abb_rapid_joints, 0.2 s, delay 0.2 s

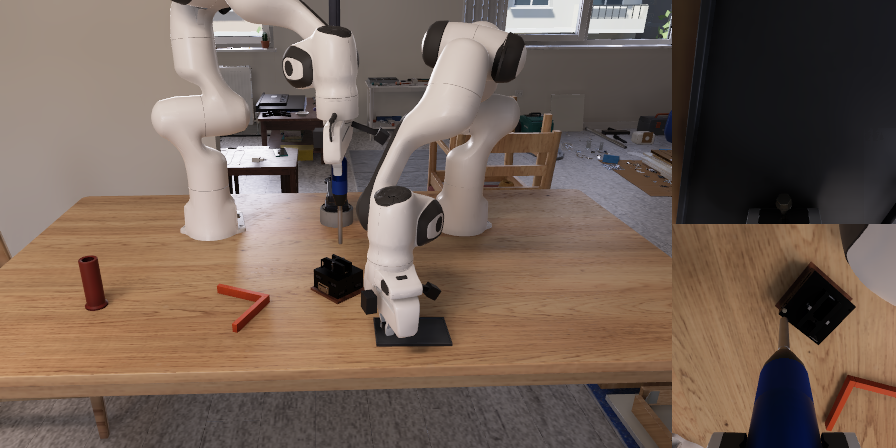R joints 18 -10 28 136 9 53 -39, 380 -5 287, -3 3 -100, 98 -17 -3, 34. L joints 12 41 14 112 -19 29 -35, 598 82 15, 0 0 -100, 97 25 0, 2. Camera 1541 -49 631, -92 3 -38, 3 100 0
T_ROB_R: MoveAbsJ [18.4,-10.3,28.2,136.1,9.3,53.0,-39.3], vmax, fine, tool0;
T_ROB_R: g_MoveTo 34.4;
T_ROB_L: MoveAbsJ [12.5,41.1,14.1,112.0,-19.0,29.3,-35.1], vmax, fine, tool0;
T_ROB_L: g_MoveTo 2.3;

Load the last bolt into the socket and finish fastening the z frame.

T_ROB_R: MoveAbsJ [18.4,-10.4,28.2,136.0,9.3,53.1,-39.3], vmax, fine, tool0;
T_ROB_R: g_MoveTo 0.0;
T_ROB_L: MoveAbsJ [12.2,40.4,14.3,112.3,-18.8,29.7,-35.3], vmax, fine, tool0;
T_ROB_L: g_MoveTo 3.9;
